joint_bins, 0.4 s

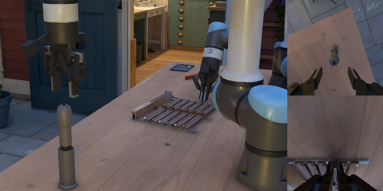R joints 14 5 147 162 68 -65, 349 -114 39, 6 41 -91, -99 15 0, 6. L joints -42 1 103 104 90 25, 511 643 256, 0 0 -100, 92 -39 0, 63. Camera 13 1418 513, 35 -89 -29, -93 -37 1

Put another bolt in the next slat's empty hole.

128 130 129 131 128 128 1 128 128 128 128 128 128 187
